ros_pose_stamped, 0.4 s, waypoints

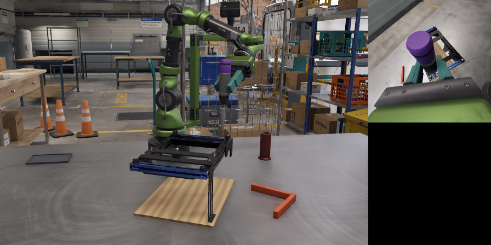R 323 -131 300, -2 -82 -57, -100 2 0, 36. Camera 859 -1052 431, -58 78 -22, 80 60 0
pose: {position: {x: 0.3231, y: -0.1309, z: 0.3001}, orientation: {x: 0.621, y: -0.633, z: 0.323, w: 0.330}}
gripper: {position: 0.0357}

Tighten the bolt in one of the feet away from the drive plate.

pose: {position: {x: 0.3358, y: -0.1353, z: 0.2954}, orientation: {x: 0.626, y: -0.633, z: 0.312, w: 0.332}}
gripper: {position: 0.0003}
